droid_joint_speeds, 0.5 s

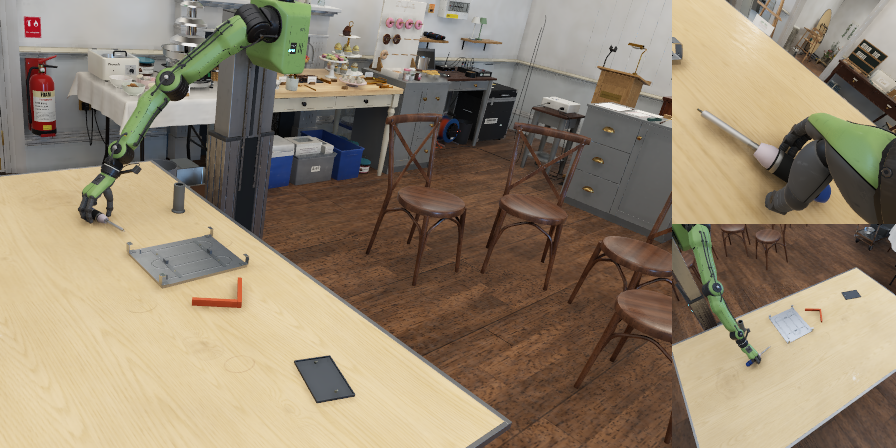R joints -33 43 29 2 108, -18 -684 775, 3 1 -100, 11 -99 -1, 57, tips 15 11 125, 24 83 125, 7 83 125, -10 40 66. Torso joints 871. Base. Camera 1656 -1620 1657, -55 73 -40, 75 65 15

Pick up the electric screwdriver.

[-0.53, 0.21, 0.69, -0.33, 0.44, 0.40, 0.000, 0.000, 0.000, 0.000, 0.000, 0.000, 0.000, 0.000, 0.000, 0.000, 0.000, 0.000, 0.000, 0.000, 0.000, 0.000]
